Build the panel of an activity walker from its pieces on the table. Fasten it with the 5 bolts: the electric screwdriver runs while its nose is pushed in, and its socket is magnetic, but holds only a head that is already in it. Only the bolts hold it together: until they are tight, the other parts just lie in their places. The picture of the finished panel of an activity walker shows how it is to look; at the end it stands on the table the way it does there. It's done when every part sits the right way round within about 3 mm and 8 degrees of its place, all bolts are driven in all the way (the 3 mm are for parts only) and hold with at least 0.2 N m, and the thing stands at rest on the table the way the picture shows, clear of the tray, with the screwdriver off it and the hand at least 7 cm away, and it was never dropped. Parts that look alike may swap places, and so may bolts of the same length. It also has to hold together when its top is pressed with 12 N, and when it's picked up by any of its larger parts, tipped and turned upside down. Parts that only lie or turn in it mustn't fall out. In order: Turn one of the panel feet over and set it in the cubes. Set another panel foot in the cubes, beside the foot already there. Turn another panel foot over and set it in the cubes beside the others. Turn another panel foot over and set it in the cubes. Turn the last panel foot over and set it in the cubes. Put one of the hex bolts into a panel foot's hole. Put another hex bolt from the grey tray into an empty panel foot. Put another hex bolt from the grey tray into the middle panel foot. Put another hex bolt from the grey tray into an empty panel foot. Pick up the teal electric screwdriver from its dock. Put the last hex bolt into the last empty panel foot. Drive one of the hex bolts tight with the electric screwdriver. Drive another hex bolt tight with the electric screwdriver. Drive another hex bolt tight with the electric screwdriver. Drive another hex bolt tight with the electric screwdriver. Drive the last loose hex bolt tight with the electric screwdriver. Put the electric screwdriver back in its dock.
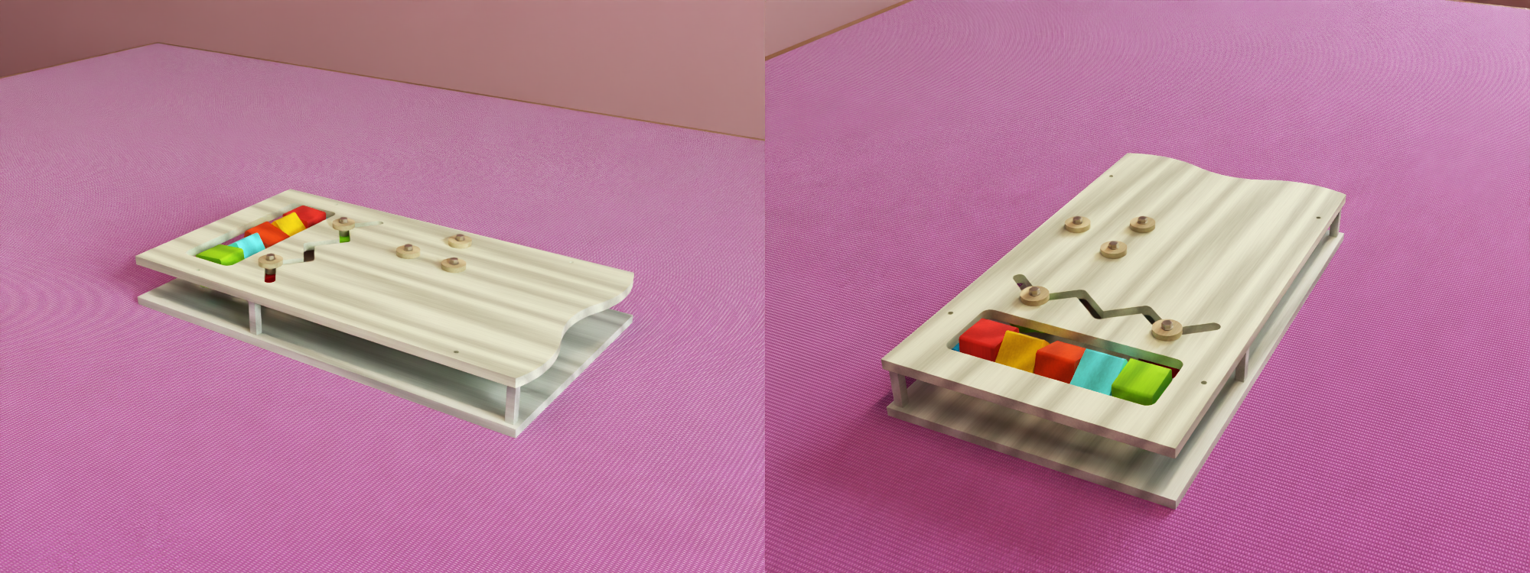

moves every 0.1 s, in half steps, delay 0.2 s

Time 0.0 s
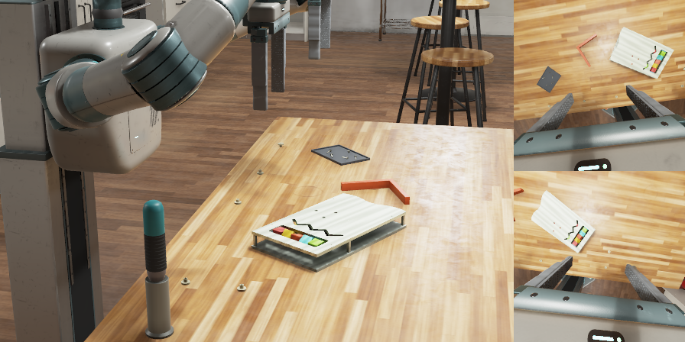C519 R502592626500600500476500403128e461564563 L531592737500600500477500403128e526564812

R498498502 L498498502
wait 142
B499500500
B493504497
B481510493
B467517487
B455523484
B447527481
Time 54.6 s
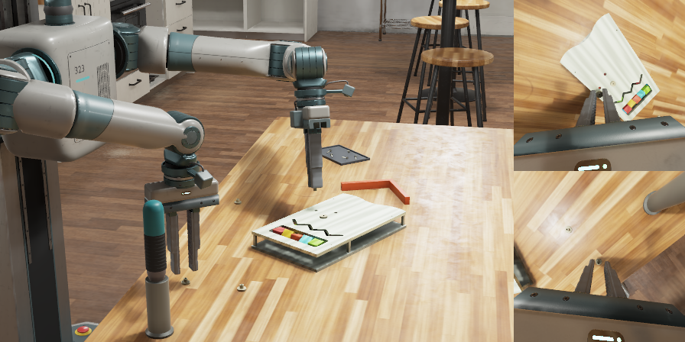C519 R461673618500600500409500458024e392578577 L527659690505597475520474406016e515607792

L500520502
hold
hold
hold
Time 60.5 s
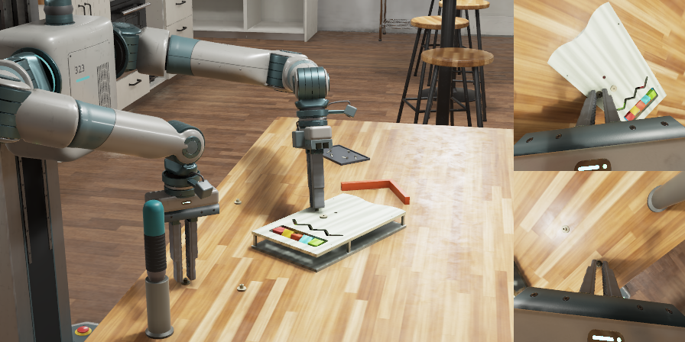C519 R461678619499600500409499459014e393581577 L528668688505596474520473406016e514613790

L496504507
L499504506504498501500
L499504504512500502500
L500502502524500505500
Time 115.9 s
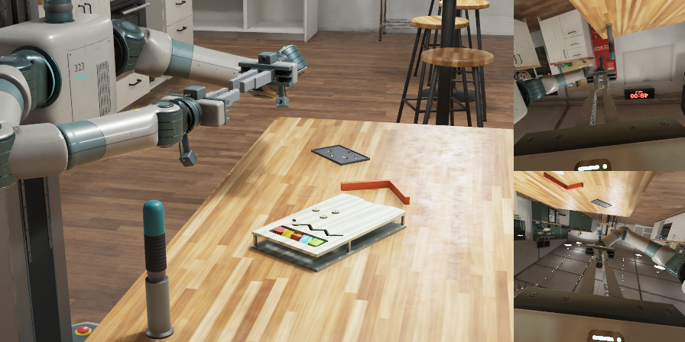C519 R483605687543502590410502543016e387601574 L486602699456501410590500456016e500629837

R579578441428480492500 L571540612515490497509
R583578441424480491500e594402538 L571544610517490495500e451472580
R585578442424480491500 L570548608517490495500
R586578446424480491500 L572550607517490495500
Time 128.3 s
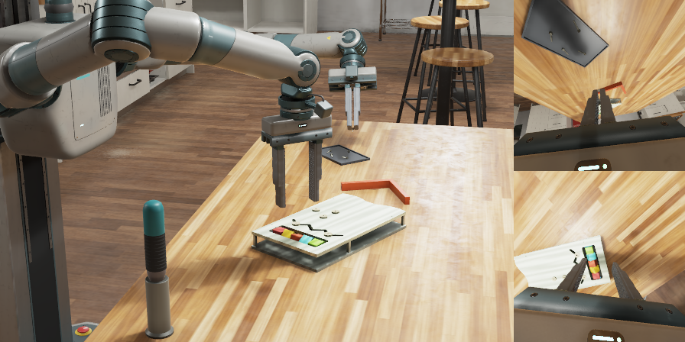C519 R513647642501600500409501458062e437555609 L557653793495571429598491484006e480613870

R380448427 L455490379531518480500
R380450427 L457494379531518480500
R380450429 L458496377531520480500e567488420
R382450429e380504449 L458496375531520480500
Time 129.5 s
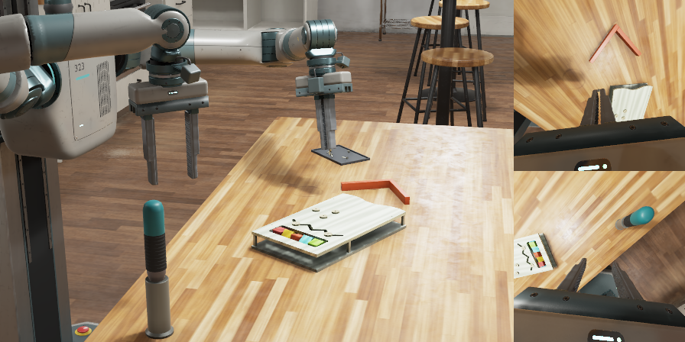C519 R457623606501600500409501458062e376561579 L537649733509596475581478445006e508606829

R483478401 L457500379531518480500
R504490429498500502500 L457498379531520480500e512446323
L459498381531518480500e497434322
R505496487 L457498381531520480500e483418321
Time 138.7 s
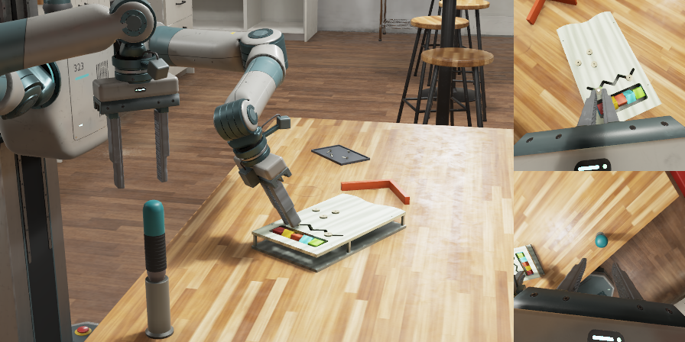C519 R448617584500600500409500458062e365566577 L514668667542588519552494415013e499592736

L508424553493498505500
L513428586489496512500
L518444612484494519500
L522464625479492524511
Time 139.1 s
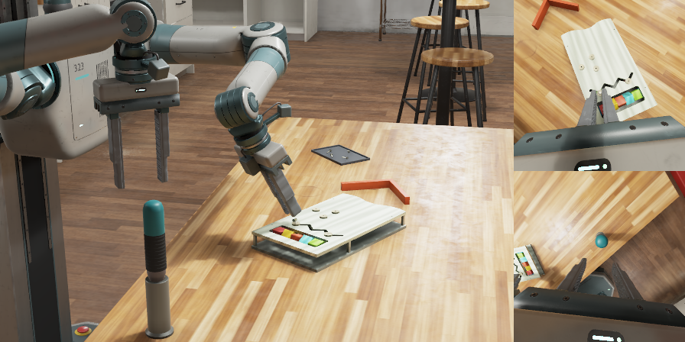C519 R448617584500600500409500458062e365566577 L515661669542589518552493415013e501587740

L522480631476492526500
L524492633476490528500
L524498633476490528500
L522500633476490528500
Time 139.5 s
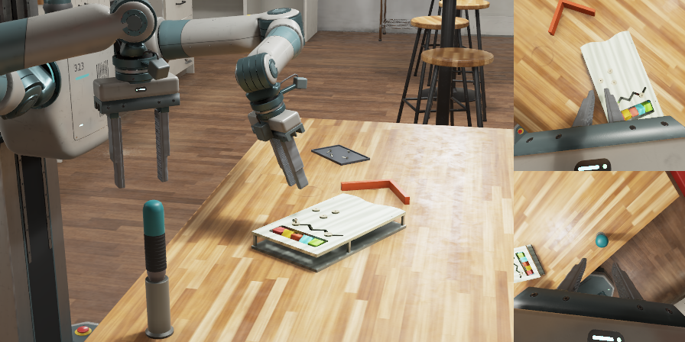C519 R448617584500600500409500458062e365566577 L518654688531595509556490418024e511583766

L520500633476492528500
L518500632476492528500
L520498633476492528500
L522498633476492528500
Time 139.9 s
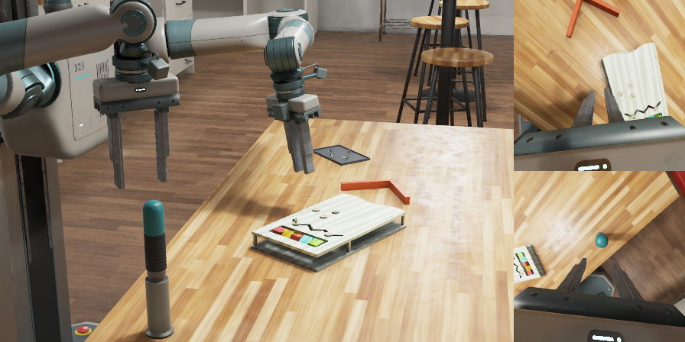C519 R448617584500600500409500458062e365566577 L522654710516599497562488423024e515588797

L524500635476492528500
L525502636476492528500
L526502634476492526500
L524500633476492526500e436524626
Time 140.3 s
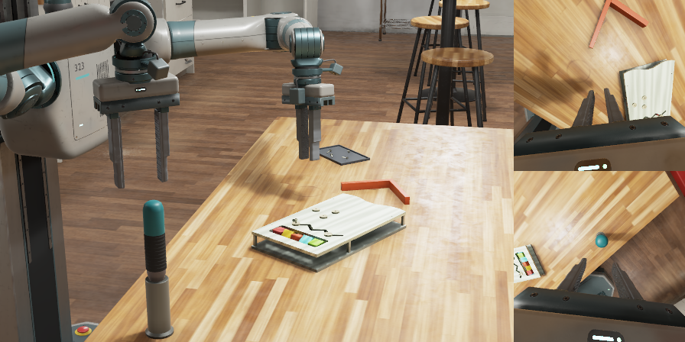C519 R448617584500600500409500458062e365566577 L526654731501599483567487427024e510594826

Re506498501 L520500631476492526500
L520496631474492527500e435516601
L520500631476492528500
L522494631476492526500
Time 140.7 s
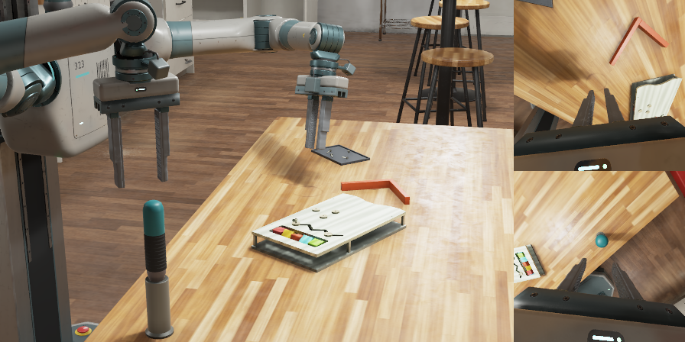C519 R448616584500600500409500458062e365565577 L531654753487594470572488432024e499599848

L523496629476492526500
L523498627476492526500
L523498627476492526500
L523502627476492526500
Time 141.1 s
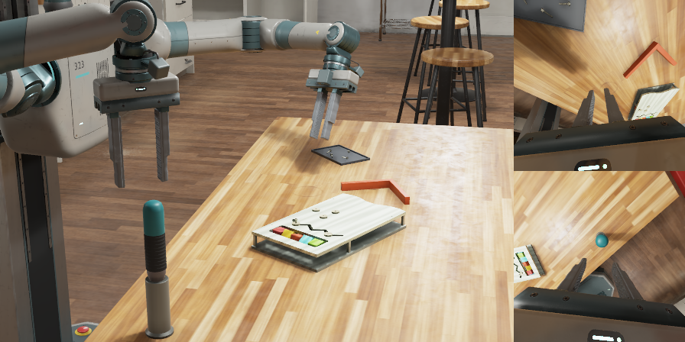C519 R448617585500600500409500458062e365566577 L535654775475586456577491437024e489602862

L523504627476492526500
L523510627476492526500
L522518625476492526500
L519534618479492524500
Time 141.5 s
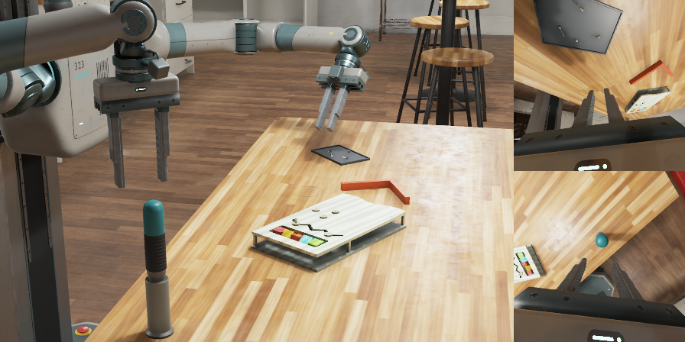C519 R448617585500600500409500458062e365566577 L539654796465574443581494442024e484605867

L514558603484494519500
L510578580489496514500
L505582546
L500570520
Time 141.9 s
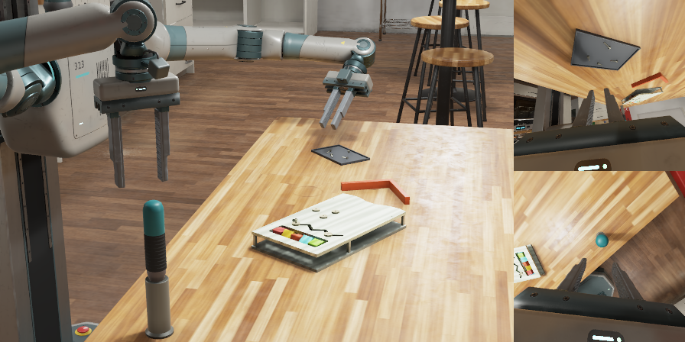C519 R448616585500600500409500458062e365566577 L543659816458560432584498446024e486609865

L497542504
L496520499
hold
hold
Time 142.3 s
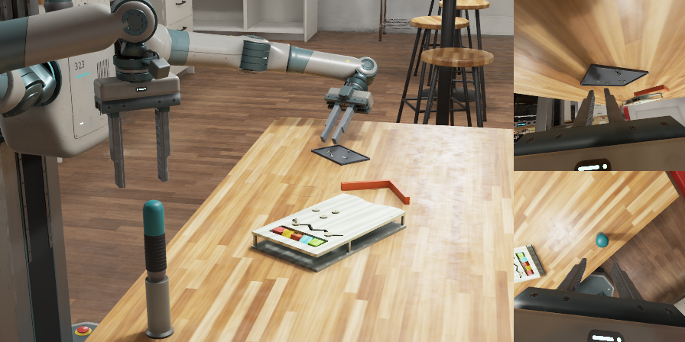C519 R449617585500600500409500458062e365566577 L544671822457557430585500447024e490616859

hold
hold
hold
hold
hold
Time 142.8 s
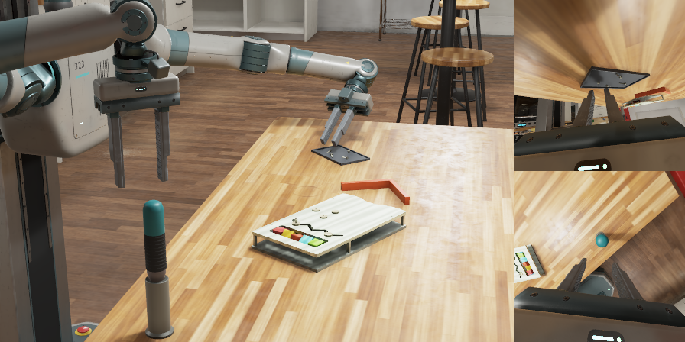C519 R448617585500600500409500458062e365566577 L544672822457558431585500447024e490616859

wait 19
L498500500500502500500
L500506498500504500500
L500514498500506500492
L501522496500506500500
L498522498
L498518500
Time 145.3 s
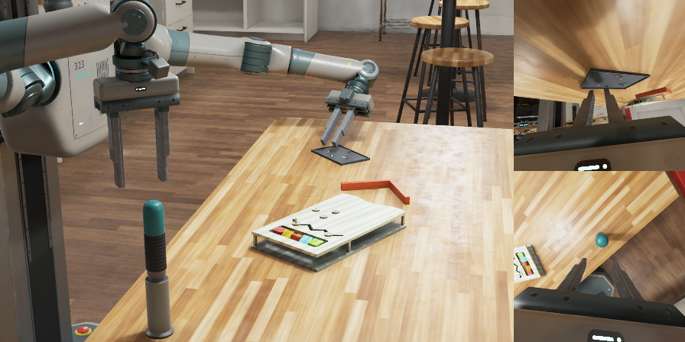C519 R448616585500600500409500458062e365566577 L544673822455557431584500445015e491617857

L496510499
hold
hold
L498500500
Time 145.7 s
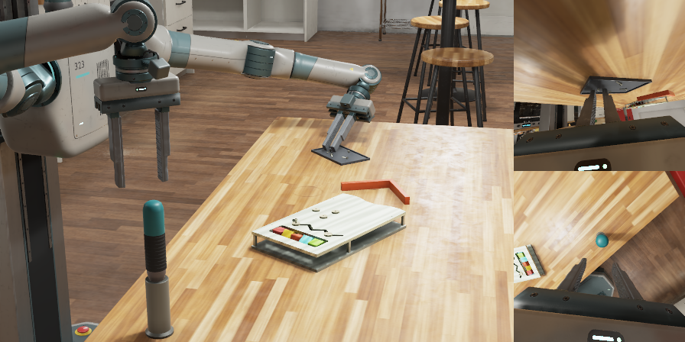C519 R448617585500600500409500458062e365566577 L544676822454557432583500444016e493618854

L498500500500500500484
hold
hold
hold
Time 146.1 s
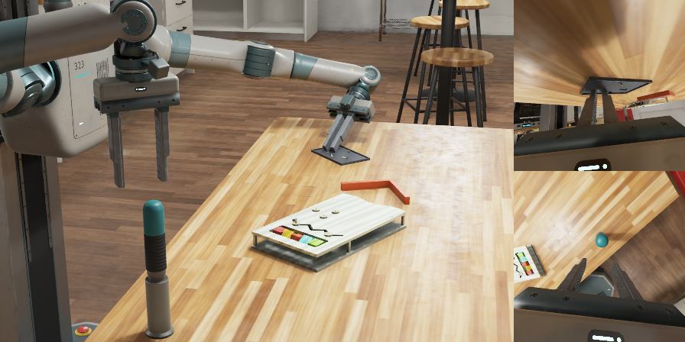C519 R448617585500600500409500458062e365566577 L544676821454557432583500444006e493618853

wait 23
L498490502
L498466502
L498434498500502498500e493464523
L499404485503504495500
L497392467504506489500
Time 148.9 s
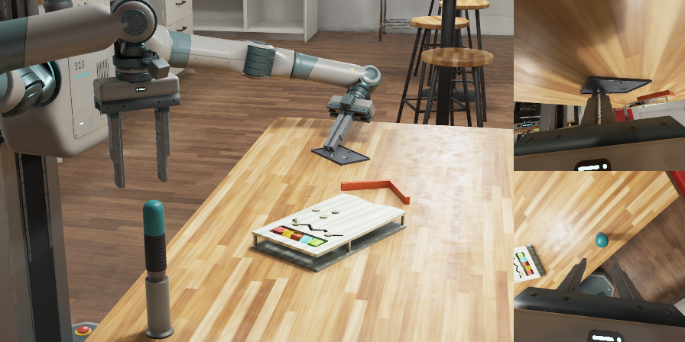C519 R449617585500600500409500458062e365566577 L544675822454557432583500444006e493618854

L494394442508510481500
L490410418511512478500
L490432398513514474500
L489454383514516472500
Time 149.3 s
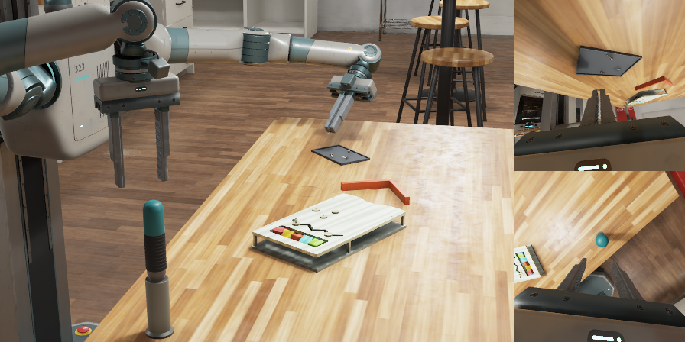C519 R448616585500600500409500458062e365567577 L544659817455562435581497441006e490609861

L489474375514516470500
L487488371512516470500e518484479
Re504496501 L488494369512516470500
L487498371512516472500e533484460
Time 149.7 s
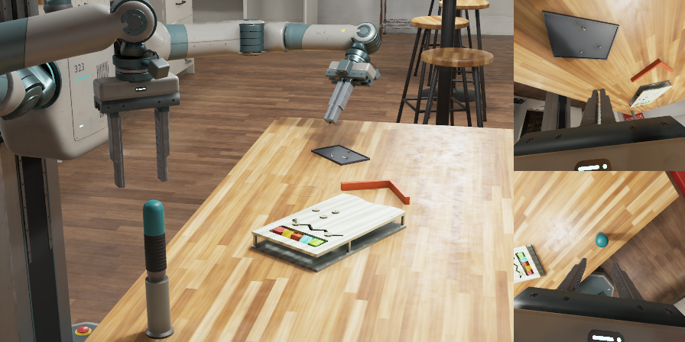C519 R448617585500600500409500458062e365567577 L543651799460574445574491434006e488604863

Re504506501 L485500371514516472500
L485494372514516472500e542480445
L483496374514516470500
L485492374514516470500
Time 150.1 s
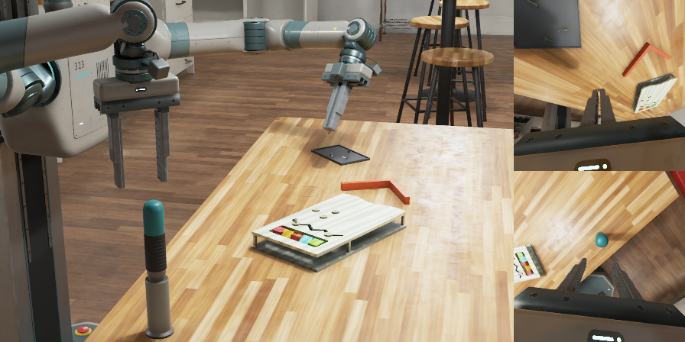C519 R448616585500600500409500458062e365565577 L541650778468583455566485426006e493601858

L487496375514516470500
L489496375514516470500e551480410
Re506506501 L489496373514516470500
L487494371514518470500e551472392
